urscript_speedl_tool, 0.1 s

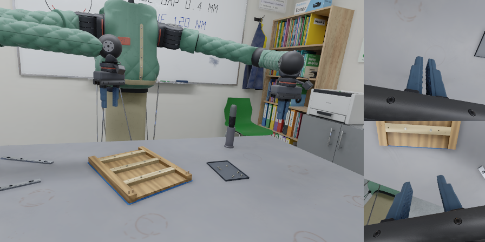R -266 152 845, 0 100 -1, -55 -1 -84, 41. L 411 159 875, 0 100 0, -96 0 -26, 7. Camera 362, 2 23 97, 100 -7 0

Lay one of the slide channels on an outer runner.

speedl(in_tool([-0.139, 0.160, 0.079, 0.03, 0.01, -0.36]), a=5) # right
rq_move(161) # right
speedl(in_tool([0.002, 0.002, 0.000, 0.00, 0.00, 0.00]), a=5) # left
rq_move(235) # left
